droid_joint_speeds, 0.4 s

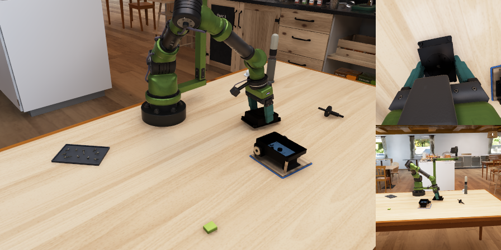R joints 25 48 73 128 -76 46 0, 276 235 37, 6 25 -97, 97 -23 0, 75. Camera 875 -647 553, -66 58 -48, 66 75 0

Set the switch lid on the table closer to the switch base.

[0.00, 0.00, -0.03, 0.03, -0.03, -0.04, 0.04, 0.31]
